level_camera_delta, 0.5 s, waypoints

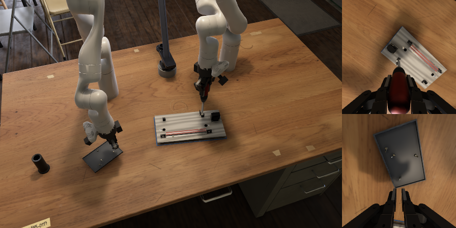R -239 1037 691, 9 99 9, -45 -4 89, 11. L 144 906 880, 2 100 -1, -66 0 -75, 32. Camera 1109, 0 77 63, 100 0 0

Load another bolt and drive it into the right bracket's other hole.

R483520500491542512500 L500499500500500500468
